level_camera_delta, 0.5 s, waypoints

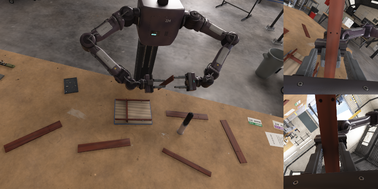R 239 802 762, 99 0 14, -12 -50 86, 28. L 309 760 743, -99 0 -15, -12 -50 86, 48. Base. Camera 1038, 10 77 63, 99 -12 0

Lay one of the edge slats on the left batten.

R503500500500500500495 L503500500501500500500 B493481464
